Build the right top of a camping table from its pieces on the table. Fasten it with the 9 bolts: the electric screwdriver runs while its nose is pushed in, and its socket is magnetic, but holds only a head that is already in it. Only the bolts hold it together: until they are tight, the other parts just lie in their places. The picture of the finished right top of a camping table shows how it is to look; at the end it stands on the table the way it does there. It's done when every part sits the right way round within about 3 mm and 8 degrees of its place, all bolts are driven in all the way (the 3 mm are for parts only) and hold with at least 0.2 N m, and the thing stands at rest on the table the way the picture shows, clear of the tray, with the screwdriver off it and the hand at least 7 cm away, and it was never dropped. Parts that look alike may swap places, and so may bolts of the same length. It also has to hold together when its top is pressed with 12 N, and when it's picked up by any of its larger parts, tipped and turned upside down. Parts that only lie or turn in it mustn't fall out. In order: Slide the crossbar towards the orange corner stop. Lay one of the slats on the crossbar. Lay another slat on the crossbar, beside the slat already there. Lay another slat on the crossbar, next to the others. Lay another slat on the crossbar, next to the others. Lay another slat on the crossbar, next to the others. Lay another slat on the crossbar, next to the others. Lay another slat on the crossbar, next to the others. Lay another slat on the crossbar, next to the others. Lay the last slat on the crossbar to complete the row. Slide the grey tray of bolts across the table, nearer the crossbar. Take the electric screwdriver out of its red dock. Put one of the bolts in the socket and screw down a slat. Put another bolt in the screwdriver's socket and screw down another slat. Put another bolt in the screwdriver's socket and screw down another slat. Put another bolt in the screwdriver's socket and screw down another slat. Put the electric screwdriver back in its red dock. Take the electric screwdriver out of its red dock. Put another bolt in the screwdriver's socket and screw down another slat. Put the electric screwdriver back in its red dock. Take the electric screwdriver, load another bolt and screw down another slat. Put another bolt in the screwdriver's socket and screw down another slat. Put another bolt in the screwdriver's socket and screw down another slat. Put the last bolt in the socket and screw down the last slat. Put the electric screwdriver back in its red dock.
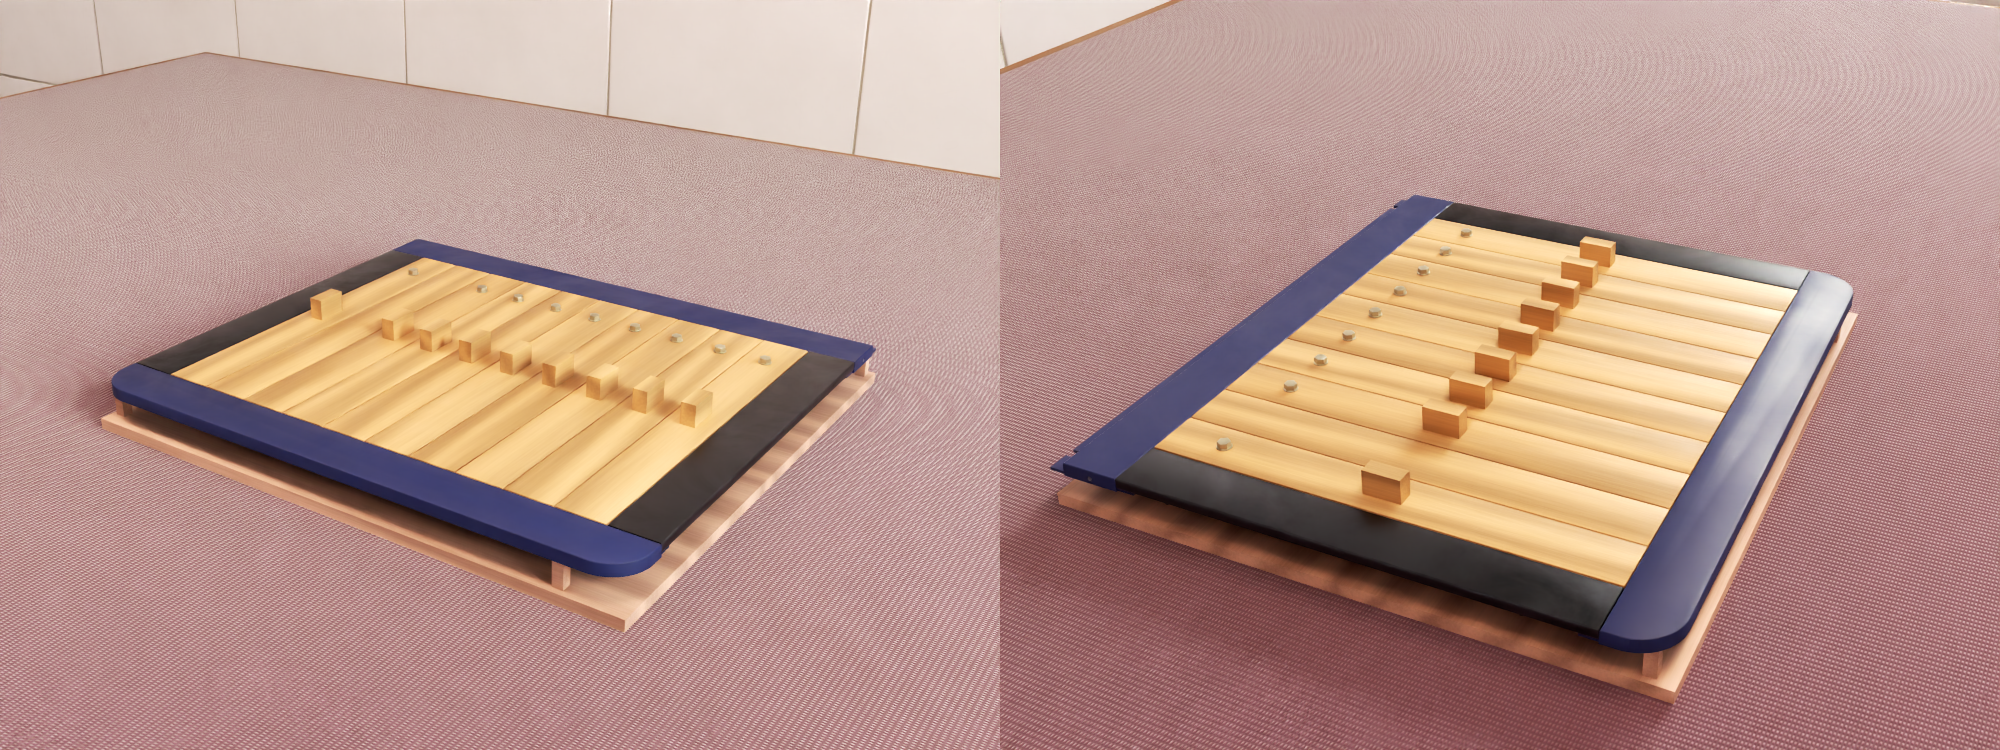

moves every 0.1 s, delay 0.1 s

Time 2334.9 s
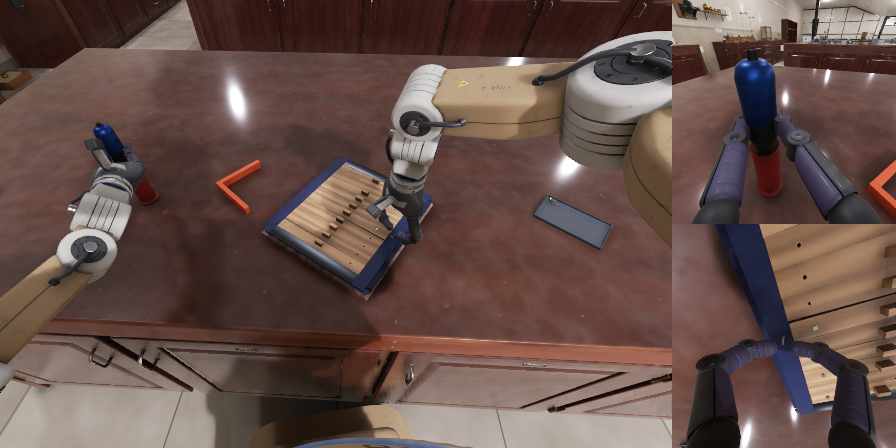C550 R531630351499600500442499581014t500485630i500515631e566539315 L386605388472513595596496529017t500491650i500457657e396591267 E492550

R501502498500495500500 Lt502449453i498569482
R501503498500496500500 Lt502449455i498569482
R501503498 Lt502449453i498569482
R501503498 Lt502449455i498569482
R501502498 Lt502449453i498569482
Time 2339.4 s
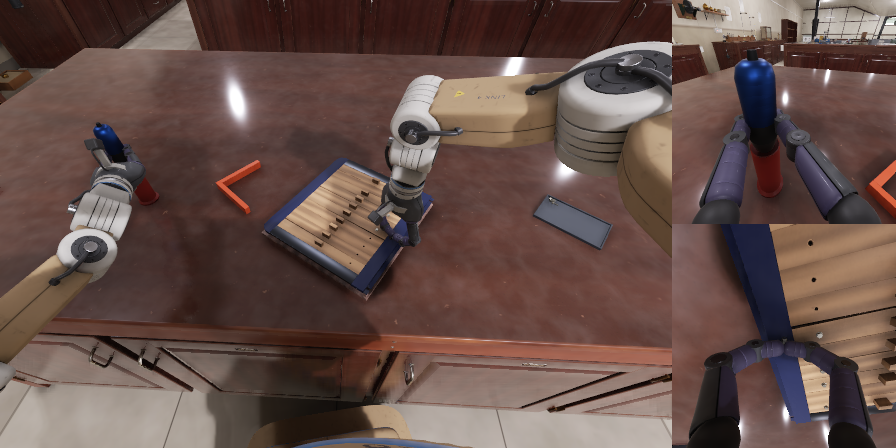C550 R531634351499600500437499577000t500492630i500506630e565541315 L386605388472513595596496529017t500491650i500457657e396591267 E492550

Ri500495498 Lt503449455i498569482
Rt500503498i500494497 Lt503449453i498569482
Rt500504498 Lt503449455i498569482
Lt503449453i498569482
Lt503449455i498569482
Lt503449453i498569482
Lt503449455i498569482
Lt503449453i498569482
Re501521499 Lt503449455i498569482
Rt500507496i500489494 Lt503449453i498569482
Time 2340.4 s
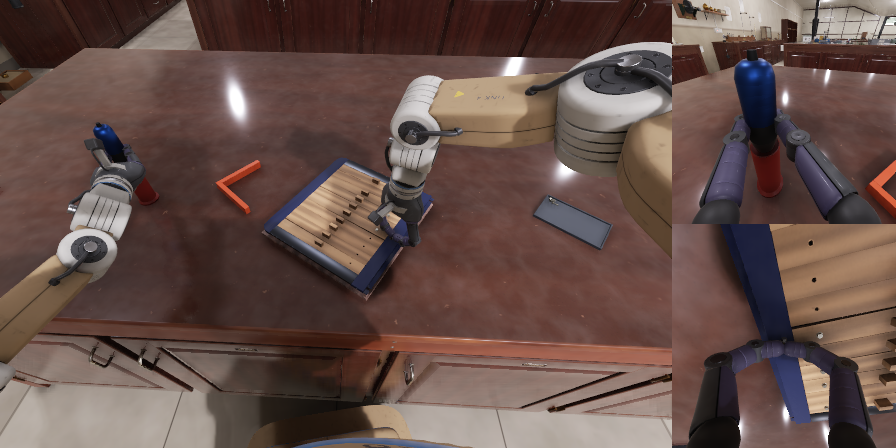C550 R530634351498600501437499577000t500492629i500506630e566544315 L386605388472513595596496529017t500491650i500457657e396591267 E492550

Rt500508495i500488492 Lt503449455i498569482
Ri500487492 Lt503449453i498569482
R501499498i500486491e496497500 Lt503449455i498569482
Rt500509494 Lt503449453i498569482
Ri500485490 Lt503449455i498569482
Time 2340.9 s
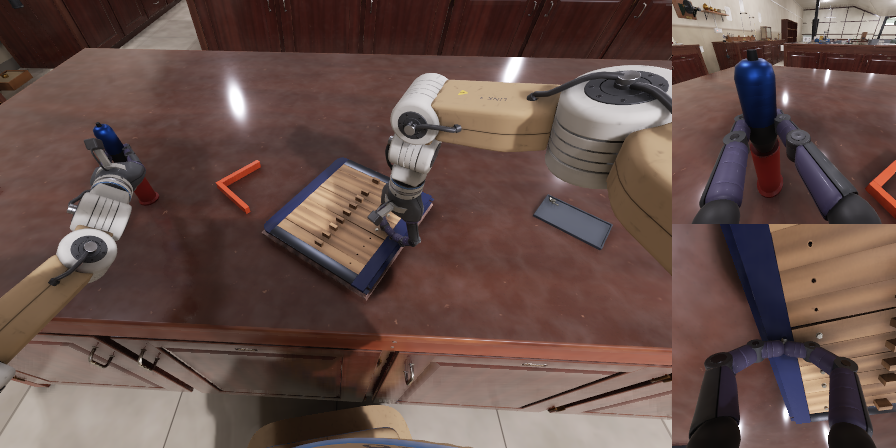C550 R531633350499600500437499577000t500493629i500506630e566545315 L386604388472513595596496529017t500491650i500457657e396591267 E492550

Rt500510494i500484490e496496500 Lt503449453i498569482
Rt500510494i500484489 Lt503449455i498569482
R501499498t500510493i500483488 Lt503449453i498569482
Rt500511493 Lt503449455i498569482
R502499499t500510493 Lt503449453i498569482
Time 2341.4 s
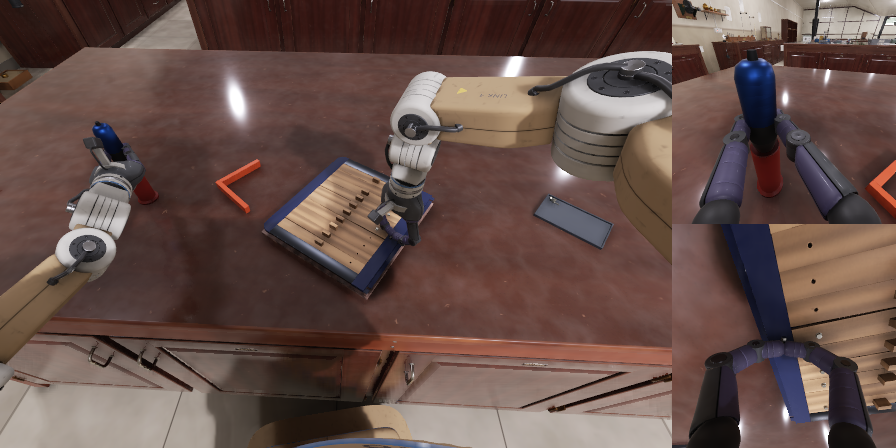C550 R530633350499600500437499577000t500493629i500506630e566543315 L386604388472513595596496529017t500491650i500457657e395591267 E492550

Rt500507495i500487491 Lt503449455i498569482
Rt500505497i500490494 Lt503449453i498569482
Rt500502499i500494497 Lt503449455i498569482
Rt500501499i500496498 Lt503449453i498569482
R501498498 Lt503449455i498569482
Lt503449453i498569482
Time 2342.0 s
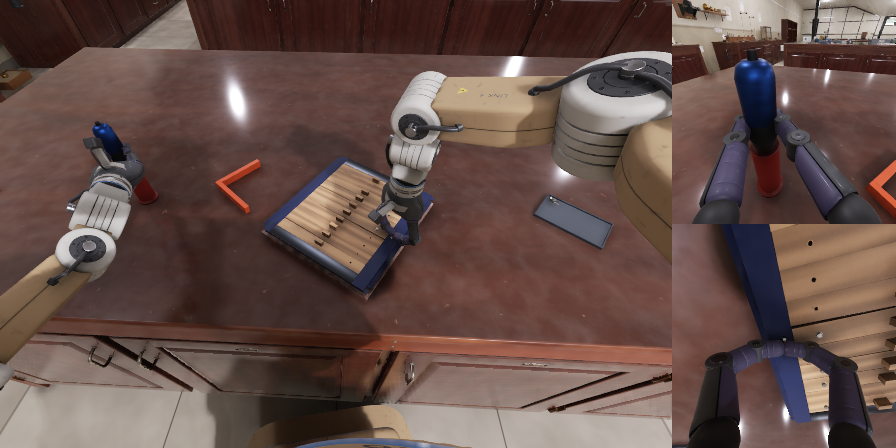C550 R531633350499600500437499577000t500493629i500506630e566543315 L386604388472513595596496529017t500491650i500457657e395591266 E492550

Rt500503499 Lt503449455i498569482
Lt503449453i498569482
Lt503449455i498569482
Ri500495498 Lt503449453i498569482
R501498498i500495497 Lt503449455i498569482
Lt503449453i498569482
Lt503449455i498569482
